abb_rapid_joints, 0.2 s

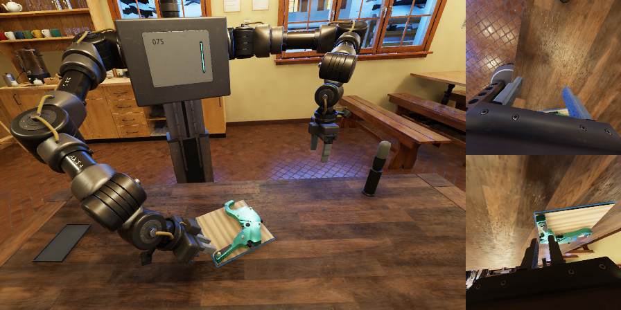R joints 67 15 -92 56 -54 22 24, 562 -49 90, -16 61 -77, -97 -26 0, 20. L joints 92 62 -110 118 -74 -7 40, 413 406 199, 0 0 -100, 97 -26 0, 80. Torso joints 830. Base. Camera 938 -85 572, -83 26 -49, 33 94 -5
T_ROB_R: MoveAbsJ [66.6,15.3,-91.6,55.8,-54.4,22.2,24.4], vmax, fine, tool0;
T_ROB_R: g_MoveTo 20.2;
T_ROB_L: MoveAbsJ [92.1,62.2,-109.6,117.8,-74.0,-7.0,39.5], vmax, fine, tool0;
T_ROB_L: g_MoveTo 80.1;
Set_torso [829.7];
Set_base [0.0,0.0,0.0];

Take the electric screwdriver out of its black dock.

T_ROB_R: MoveAbsJ [66.8,15.5,-91.4,56.2,-54.6,22.0,24.7], vmax, fine, tool0;
T_ROB_L: MoveAbsJ [100.1,65.0,-113.1,113.0,-75.9,-1.2,32.2], vmax, fine, tool0;
Set_torso [827.4];
Set_base [0.1,0.0,0.0];
